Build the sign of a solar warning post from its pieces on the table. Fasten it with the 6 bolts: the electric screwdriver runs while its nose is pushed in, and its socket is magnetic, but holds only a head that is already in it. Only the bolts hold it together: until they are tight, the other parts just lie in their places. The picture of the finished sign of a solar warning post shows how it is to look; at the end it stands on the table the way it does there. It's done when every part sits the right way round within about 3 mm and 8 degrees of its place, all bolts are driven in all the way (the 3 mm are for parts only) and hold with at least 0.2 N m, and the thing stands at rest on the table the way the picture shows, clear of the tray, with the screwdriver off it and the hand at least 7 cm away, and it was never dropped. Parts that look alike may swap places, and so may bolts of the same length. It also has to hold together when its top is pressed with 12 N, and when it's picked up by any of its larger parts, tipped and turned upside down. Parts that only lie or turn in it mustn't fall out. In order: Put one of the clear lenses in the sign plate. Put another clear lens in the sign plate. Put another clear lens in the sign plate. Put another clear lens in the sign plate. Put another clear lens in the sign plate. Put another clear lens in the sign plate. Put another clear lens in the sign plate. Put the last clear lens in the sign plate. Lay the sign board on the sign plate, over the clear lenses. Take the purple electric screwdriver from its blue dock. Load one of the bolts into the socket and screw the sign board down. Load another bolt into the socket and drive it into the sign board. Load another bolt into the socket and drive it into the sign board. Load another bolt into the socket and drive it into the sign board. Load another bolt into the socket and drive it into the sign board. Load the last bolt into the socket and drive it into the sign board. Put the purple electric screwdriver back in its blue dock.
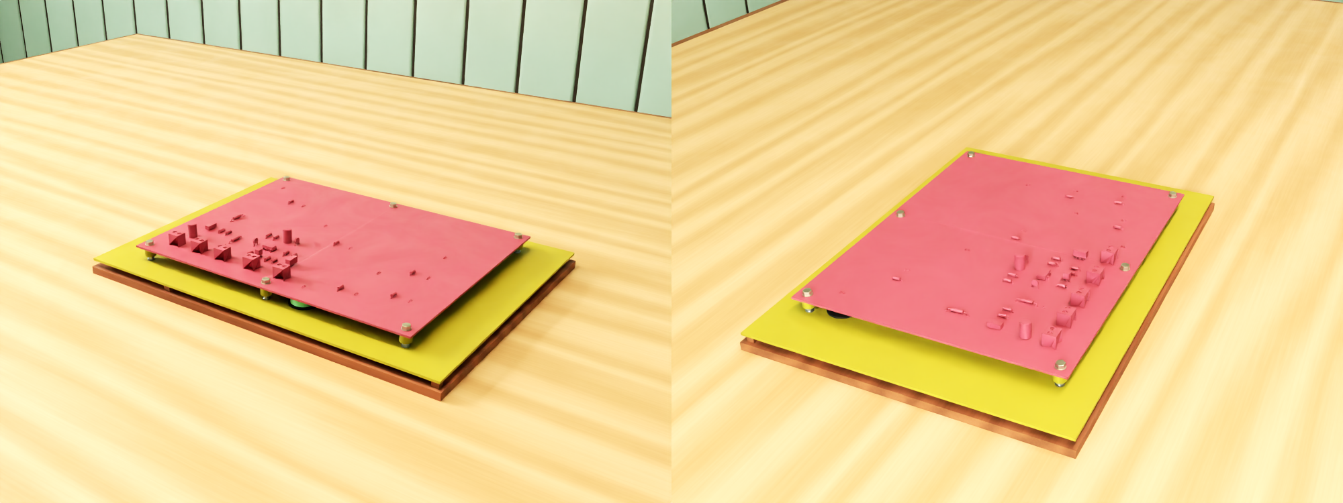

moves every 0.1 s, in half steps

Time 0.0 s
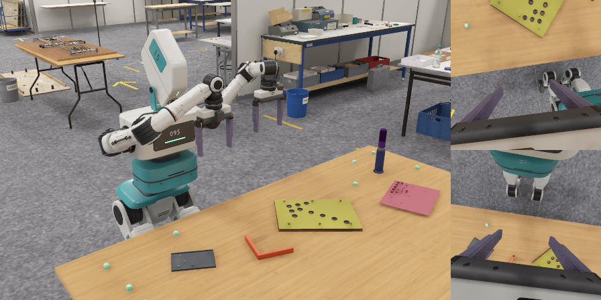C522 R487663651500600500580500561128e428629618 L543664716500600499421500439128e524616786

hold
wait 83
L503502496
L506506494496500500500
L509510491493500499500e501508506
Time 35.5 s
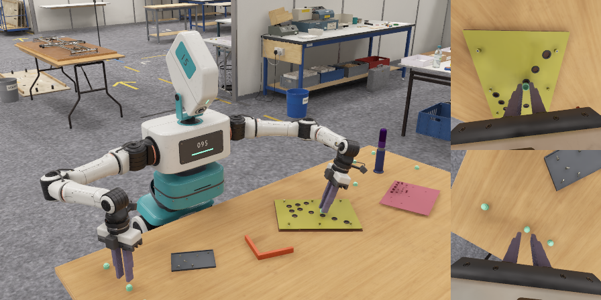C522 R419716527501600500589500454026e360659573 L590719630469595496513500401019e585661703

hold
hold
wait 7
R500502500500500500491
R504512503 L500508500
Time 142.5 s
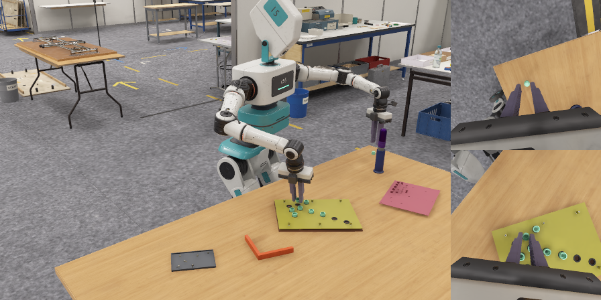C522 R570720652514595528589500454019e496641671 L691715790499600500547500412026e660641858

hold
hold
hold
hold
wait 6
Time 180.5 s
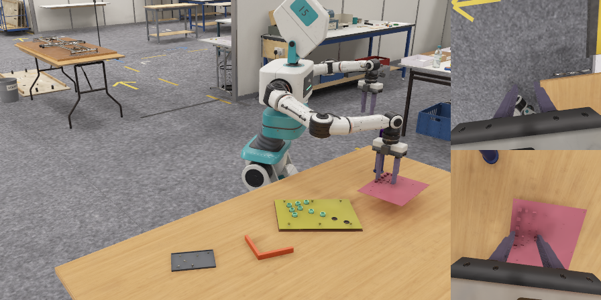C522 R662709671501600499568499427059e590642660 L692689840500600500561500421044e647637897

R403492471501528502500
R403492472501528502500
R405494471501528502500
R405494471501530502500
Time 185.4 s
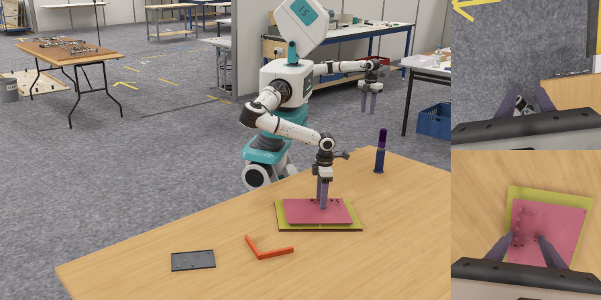C522 R592722647500600500497500400072e523628655 L692689840500600500561500421044e647637897

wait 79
R500498500 L499500498
R501482502 L495496482498508496500
R502460504500498500500 L489490463496516493500
R509454513500486500500 L484484436494526489500e517498484
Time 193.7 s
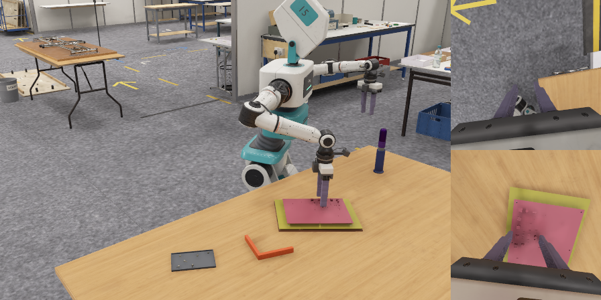C522 R592717647500600500498500400072e521628655 L691688836502600499556498418044e647638897

R521458523500474500500e507506496 L479480414492534486500
R530470527500468500500 L475478402491538484500e534508466
R532480530501464502500 L472476401493538483505
R535486531500464500500 L472472401495538482500
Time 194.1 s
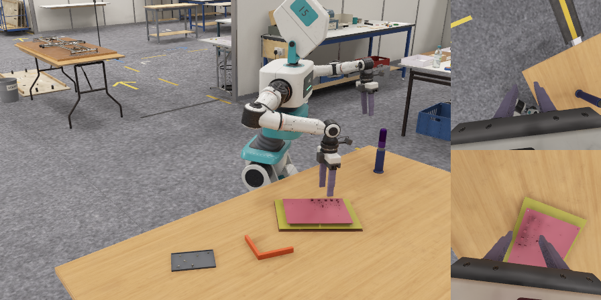C522 R598710653500600500521500402072e525629654 L686683815514599491530488406044e655639889

R535492531500464500500 L471474400495540482520
R532490530500464500500 L473476399494540480500
R529486530500464500497 L473476399496538480531
R532486530502464499500 L471476400498538479500
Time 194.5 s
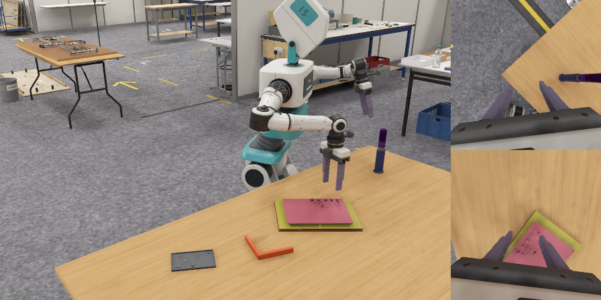C522 R606707660500600499548499412072e532632651 L679678792525595483499483401075e665641874

R534488529502464499489 L474476401499538478500e536484419
R531488529500464500500 L476476400499538478500
R529488530500464500479 L475476398500536475500e528460417
R530488531500464500500 L474476396502536474500
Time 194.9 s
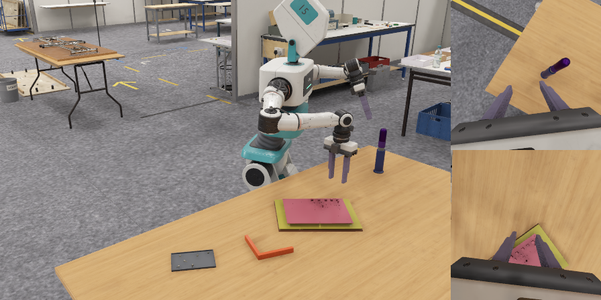C522 R613704667500600500571500429051e540634650 L673672770536590475468487406075e673635854

R531486529500464500494 L473474394502536474504
R531486529500464500500 L477480401503534476500
R531486529500466500500 L484486411504530478500
R531486529500464500500 L495502435501520486500
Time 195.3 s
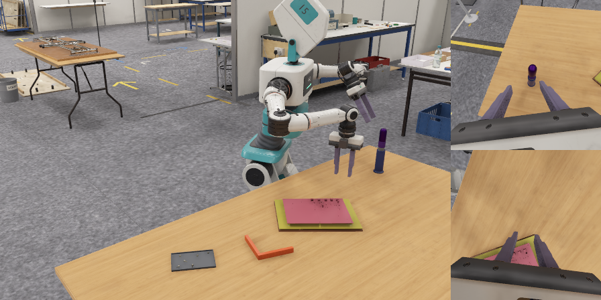C522 R620701673500600499587500451045e549636649 L668668748545583468443499418079e675629833

R533486528502464499500e542500498 L507520462499508494497
R532484530502464499500 L510518485499502498500e499506498
R532484530500464500500e545502503
R531486533500464500500 L500498500497500499507
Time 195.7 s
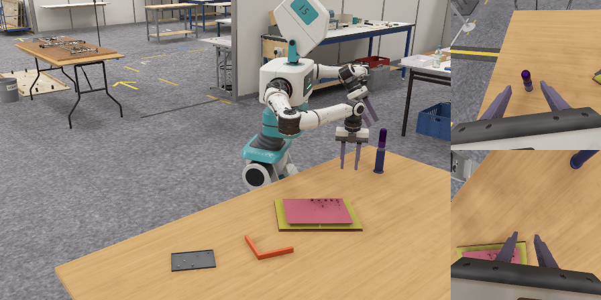C522 R628698680501600500598499478045e559635649 L669670743546582466440500420076e674630830

R531488533500466500500 L501504502500500500514
R534484529500466500500
R531488529500466500500 L498500501500500500500
R523490522500474500500 L500500500500500500486
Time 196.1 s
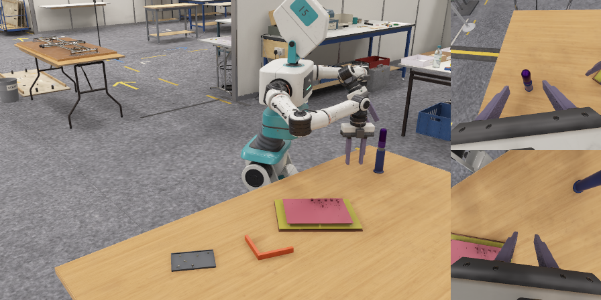C522 R635695687500600500600500505045e569637651 L670671743546582466440500420090e674631830

R515494515500482500500
R509498509
hold
R500500500
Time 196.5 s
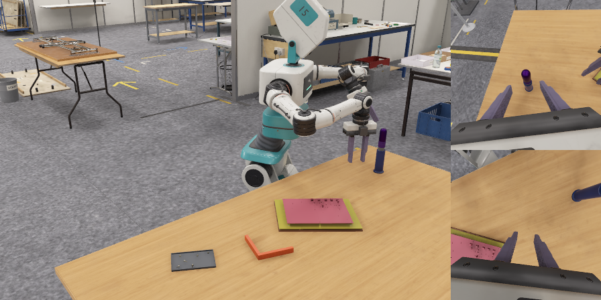C522 R637694689500600500599500513045e572637652 L670671743546582466440500420076e674631830

hold
hold
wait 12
L503508496
L511522487
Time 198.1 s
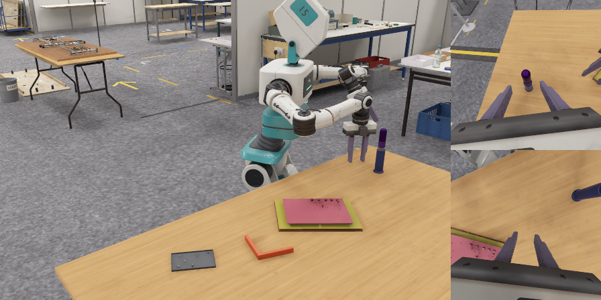C522 R637694689500600500599500513045e572637652 L670671742546582466440500420076e674631830

L521542480500500500492
L531560472
L536568469500500500474
L535564472
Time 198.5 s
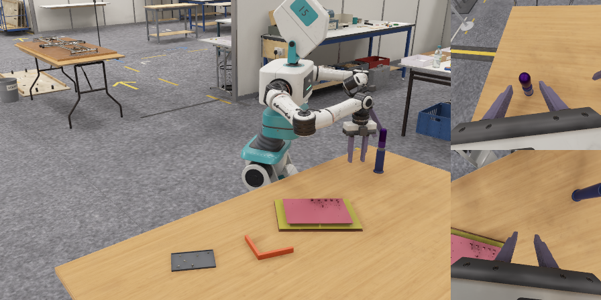C522 R637694689500600500599500513045e572637652 L676684737546582466440501420062e674637828

L529550478
L519534485
L511520492
L505508497
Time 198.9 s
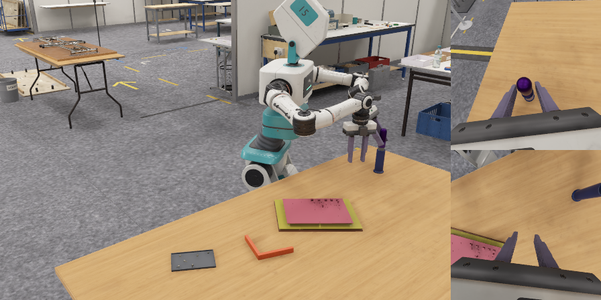C522 R637694689500600500599500513045e572637652 L681692733546582466440501420050e673641827

L502502499
hold
L500500500500500500460
L500500500500500500460
L500500500500500500460
hold
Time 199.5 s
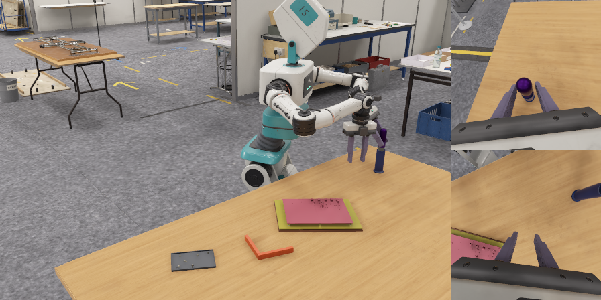C522 R637694689500600500599500513045e572637652 L681692733546582466440501420044e673641827

hold
L500498500500500500467
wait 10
L501496502
L500480500
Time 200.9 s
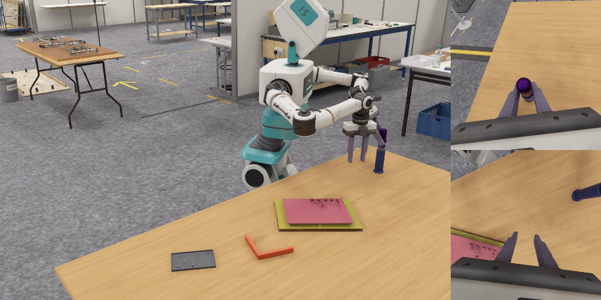C522 R637694689500600500599500513045e572637652 L681692733546582466440500420032e673641828

L500456500
L499430498
L499414498
L499406498
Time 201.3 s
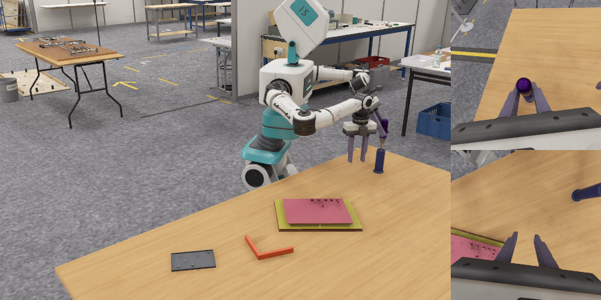C522 R637694689500600500599500513045e572637652 L681678733546582466440500420032e674633826

L500402500
L499400503
L498410513
L492442548
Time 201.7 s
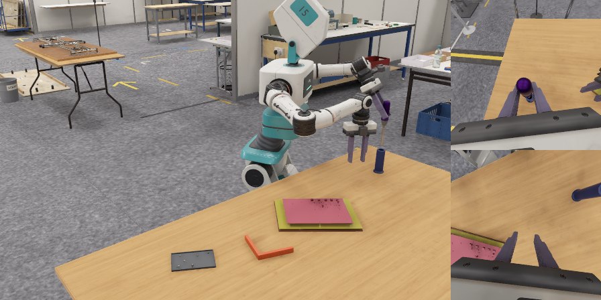C522 R637694689500600500599500513045e572637652 L681657734546582466440501420032e673622826

L485472583
L486488596
L486494589500500500500
L490496566
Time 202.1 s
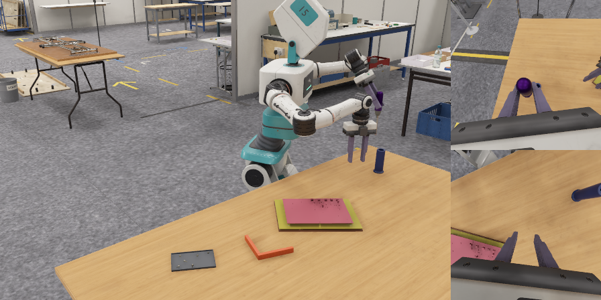C522 R637694689500600500599500513045e572637652 L678653753546582465439500420032e674621843

L493498542
L497500520
hold
hold
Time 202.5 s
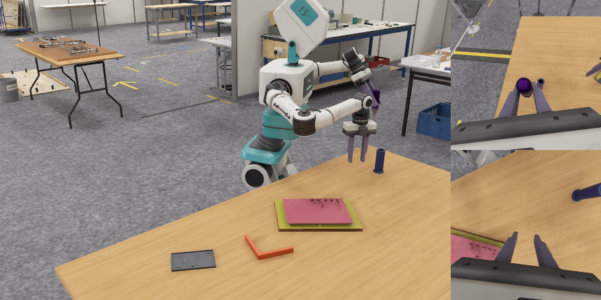C522 R637694689500600500599500513045e572637652 L677653759546582466440500420032e674621848

hold
L500498500
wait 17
B499500501
R504500503500498500500 L501498506500498500500 B494500508
R513500511500496500500 L502498517500496500500e498508510 B485500520
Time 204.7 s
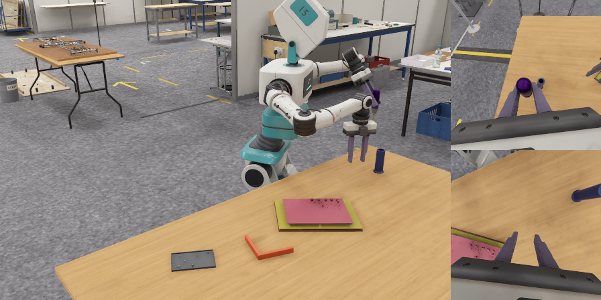C522 R637694690500600500599500514045e573637653 L677653760546582467441500419032e672621849

R524498523500492500500e530500509 L504496532499492498500 B475499533
R529496530499490498500 L505496543499490498500 B467499545
R530496531499490498500 L503496544500490500500 B460498555
R524502532500490500500 L502500542500492500500 B454497562
